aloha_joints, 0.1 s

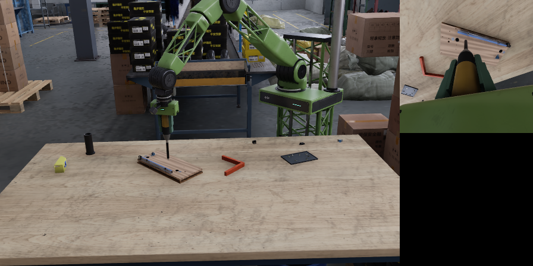R joints -1 49 85 -2 48 151, 962 15 209, -4 -4 -100, 53 -85 1, 34. Torso joints 700. Base. Camera 1934 1356 845, -61 -70 -37, -75 66 -3
[-0.025, 0.853, 1.490, -0.039, 0.835, 2.636, 0.32, 0.700, 0.000, 0.000, 0.000]

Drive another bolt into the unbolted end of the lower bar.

[-0.025, 0.864, 1.492, -0.039, 0.822, 2.637, 0.22, 0.700, 0.000, 0.000, 0.000]
